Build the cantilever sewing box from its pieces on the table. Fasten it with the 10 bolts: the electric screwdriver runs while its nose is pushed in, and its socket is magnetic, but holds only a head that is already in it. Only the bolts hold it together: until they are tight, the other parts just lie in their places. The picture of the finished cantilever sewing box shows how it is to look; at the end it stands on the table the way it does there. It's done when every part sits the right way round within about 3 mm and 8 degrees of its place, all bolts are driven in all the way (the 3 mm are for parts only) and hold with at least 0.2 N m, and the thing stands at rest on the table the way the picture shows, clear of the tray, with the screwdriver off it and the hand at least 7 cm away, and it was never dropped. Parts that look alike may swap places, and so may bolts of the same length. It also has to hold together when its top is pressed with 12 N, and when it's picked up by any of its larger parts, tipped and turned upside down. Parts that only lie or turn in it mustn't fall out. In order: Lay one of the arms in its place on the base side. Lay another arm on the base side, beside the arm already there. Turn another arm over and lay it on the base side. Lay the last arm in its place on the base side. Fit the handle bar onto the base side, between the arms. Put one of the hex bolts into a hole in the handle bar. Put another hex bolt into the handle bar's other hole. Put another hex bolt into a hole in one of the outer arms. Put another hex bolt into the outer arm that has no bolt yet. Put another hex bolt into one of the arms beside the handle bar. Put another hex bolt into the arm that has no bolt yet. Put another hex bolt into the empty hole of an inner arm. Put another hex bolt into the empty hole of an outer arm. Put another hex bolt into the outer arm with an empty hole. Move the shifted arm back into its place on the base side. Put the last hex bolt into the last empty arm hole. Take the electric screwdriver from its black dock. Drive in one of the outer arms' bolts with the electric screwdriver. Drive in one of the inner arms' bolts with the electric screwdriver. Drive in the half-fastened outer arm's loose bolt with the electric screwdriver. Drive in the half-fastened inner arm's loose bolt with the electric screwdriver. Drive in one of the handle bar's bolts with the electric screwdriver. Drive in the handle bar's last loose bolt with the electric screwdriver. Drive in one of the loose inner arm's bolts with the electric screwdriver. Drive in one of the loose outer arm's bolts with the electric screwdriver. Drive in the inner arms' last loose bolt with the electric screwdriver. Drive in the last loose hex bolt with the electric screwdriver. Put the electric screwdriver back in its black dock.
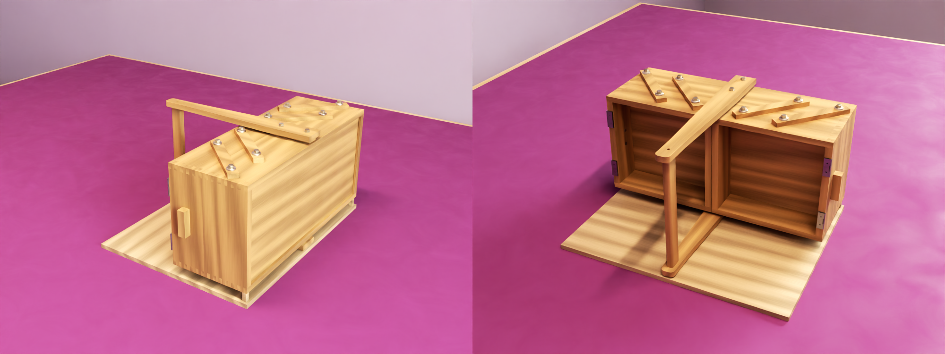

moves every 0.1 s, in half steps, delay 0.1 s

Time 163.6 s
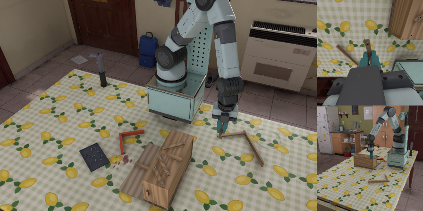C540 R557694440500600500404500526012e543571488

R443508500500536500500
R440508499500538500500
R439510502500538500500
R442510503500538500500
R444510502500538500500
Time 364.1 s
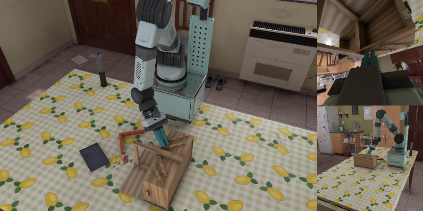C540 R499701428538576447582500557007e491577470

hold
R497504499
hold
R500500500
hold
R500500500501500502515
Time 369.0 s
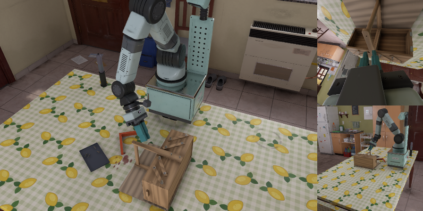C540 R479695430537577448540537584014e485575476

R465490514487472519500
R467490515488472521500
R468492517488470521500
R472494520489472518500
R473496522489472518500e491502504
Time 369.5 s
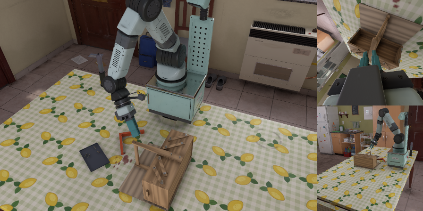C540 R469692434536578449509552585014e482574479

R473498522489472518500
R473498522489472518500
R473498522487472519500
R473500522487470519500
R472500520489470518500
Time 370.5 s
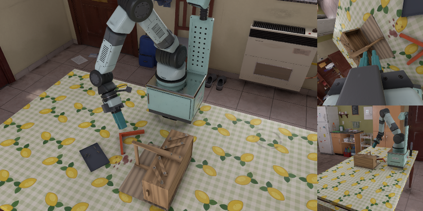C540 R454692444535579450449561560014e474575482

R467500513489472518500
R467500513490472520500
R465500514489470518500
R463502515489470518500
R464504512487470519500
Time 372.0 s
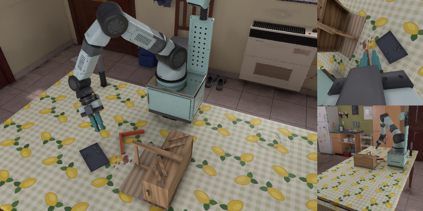C540 R426707455534581452406528480014e451589484

R464568512487472519500
R464570512487470519500
R468568513489472518500
R470570512491474518500
R474564510493478514500
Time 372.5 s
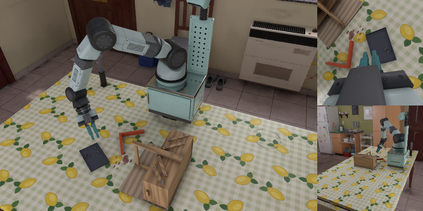C540 R417725458533581452412509453014e439604485

R481554507494484511500
R487540506494490507500
R493526503497494504500e490524498
R496514502
R497506499
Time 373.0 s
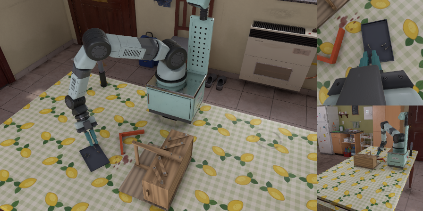C540 R413736460533582453418500443014e432616487

hold
hold
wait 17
R500504500500498500500
R500510500500496500500
R500516500500496500500
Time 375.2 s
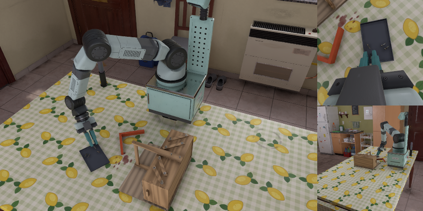C540 R413737460533582453418500442014e432617486

R501518502500496500500
R501516502
R500512500500498500500
hold
hold
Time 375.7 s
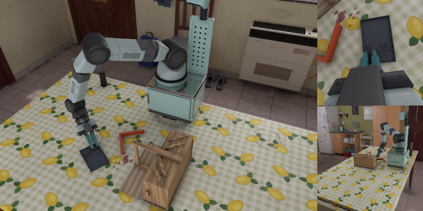C540 R413741460535582454420500440014e431620486

hold
R498500501500500500487
hold
hold
hold
hold
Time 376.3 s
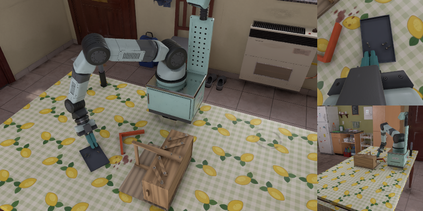C540 R413741460535582454420500440007e430621486

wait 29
R502498499
R502492499
R502482499501500502500
R506470499503500501500
R516456497505500502500
R524440491508502503500
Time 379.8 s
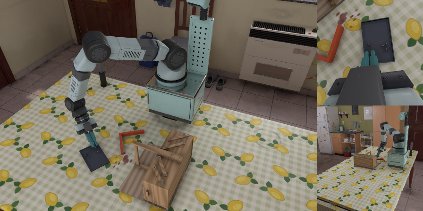C540 R413737460534582455420500440007e432617486

R533430489511502504500e554426475
R541426488513502505500
R548420484516502506500
R550420483519502507500
R553422482519502507500
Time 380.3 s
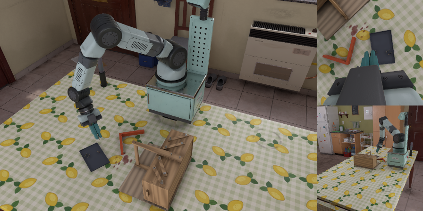C540 R421721457530587461419502442007e447597481

R561424478519502507500
R567430478521502508500
R572438475522504510500e612444485
R575452476525504511500
R581466475526504512500
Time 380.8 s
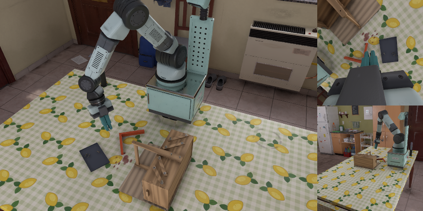C540 R439700452522595479417507445007e473579477

R583480475527504511500
R588488470528506513500
R589492468529506515500
R591496469529506515500e611512468
R588498472529506515500
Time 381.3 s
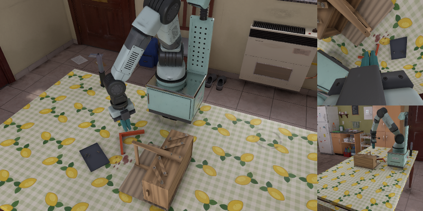C540 R461694444509600503413509451007e500574472

R591498473529506515500
R589500474527506516500
R590502471527506516500e597542472
R590508471528506518500
R592512470530504517500
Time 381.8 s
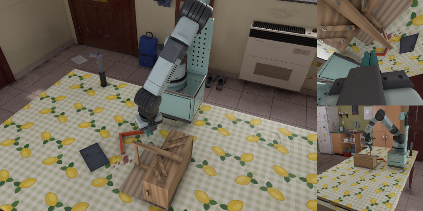C540 R485694437496596528410508458007e527581465

R592512470527504516500
R592508470527506516500
R589508474525506517500e562566478
R576508478523504516500
R562506482518502511500
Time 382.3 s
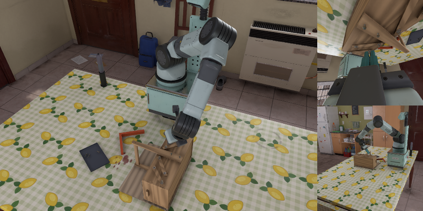C540 R509696430483584551407503463007e547597459

R546506485515502508500
R531506490509502505500
R515508495505502502500
R505506497
hold
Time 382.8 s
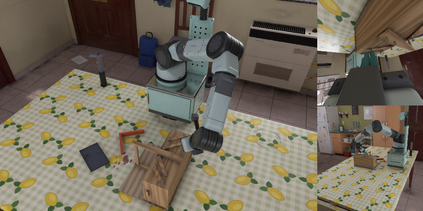C540 R520698426478576561406500465007e552607455

hold
hold
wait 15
R498502505
R496504511501500502500
R492508515
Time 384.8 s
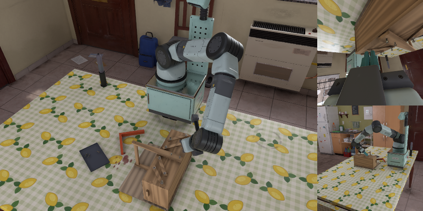C540 R520698427478576561406501465007e552607455

R490510520
R491510518
R494508511
R496506506
R499506503e507506501
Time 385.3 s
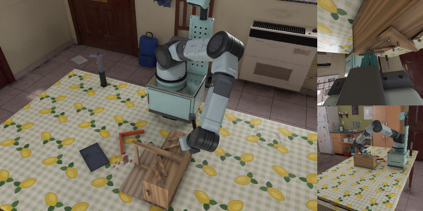C540 R518700431477575562406500465007e553607456

hold
R500504500
hold
R501502502
hold
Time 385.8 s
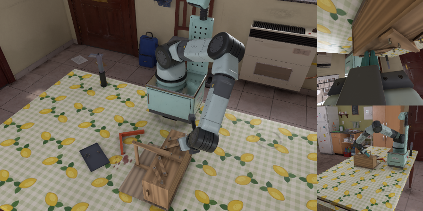C540 R518702431477575562406500465007e553608456

R498500501
R497502499
R499504498
hold
hold
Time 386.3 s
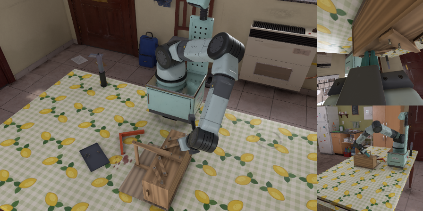C540 R517702431477575562406500465007e553608456

hold
hold
hold
R500500500500500500515
R500500500500500500507
hold
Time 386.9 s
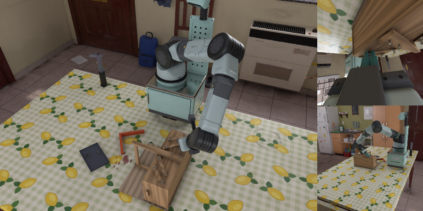C540 R517702431477575562406500466010e553608455

hold
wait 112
R500498500
R500494500
R496488500499500503500
R490482502497502504500
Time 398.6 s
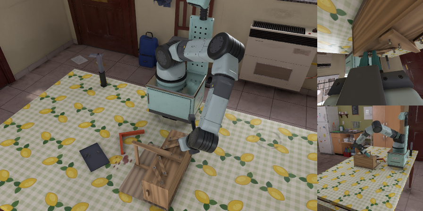C540 R518702431477575562406500465014e553608456

R482478504493506508500
R470476507488510512503
R460474510484512518500
R450474512483514521497
R443472511480518523500e508478523
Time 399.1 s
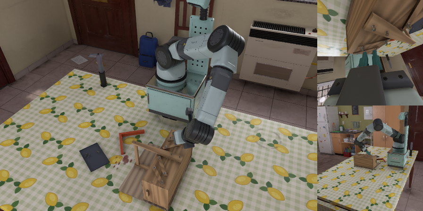C540 R511696432474578557405489472017e554602459

R442474509479518521493
R442474512477518522500
R442474514477518522500
R441474514477518522500
R441476514476518520500e508486518
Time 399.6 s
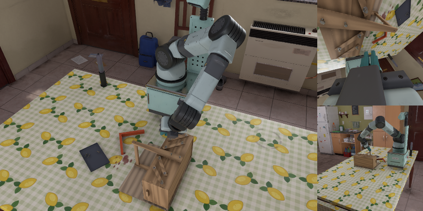C540 R496689436467582546406467492009e554596465

R441482514474518521500
R442490514476518520503
R444494513475520518503
R442498514475520518492
R441500514473520517500
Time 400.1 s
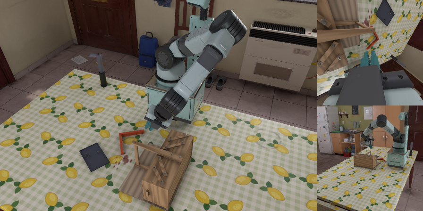C540 R481685439459585534414452517012e555593468

R441500514474518516500
R441498514474518516500
R442500514472520515500
R444500513471520514500e489500492
R443500511473518513500
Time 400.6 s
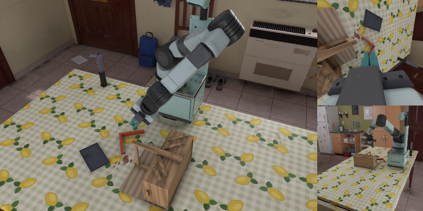C540 R465685443451585521428448545000e553593467

R442500509473518513500
R442504509471518514500
R441510506471518514500
R437518503470518512500
R437532496471518509500
